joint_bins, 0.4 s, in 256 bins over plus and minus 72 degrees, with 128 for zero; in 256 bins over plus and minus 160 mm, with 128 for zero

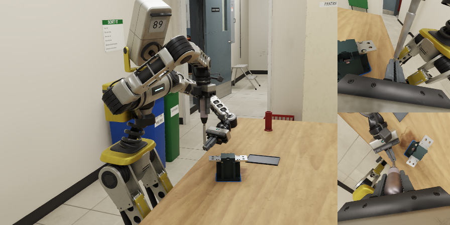R joints 127 -10 -101 96 -53 71 36, 265 128 275, 0 0 -100, 87 -49 0, 35. L joints 30 67 -62 111 -47 61 -99, 268 135 99, -31 -87 -39, -94 33 0, 3. Torso joints 398. Base. Camera 789 -1313 667, -42 87 -25, 90 42 -6

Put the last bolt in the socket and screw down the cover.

128 128 128 128 128 128 128 50 125 126 129 123 135 131 121 0 128 128 128 128
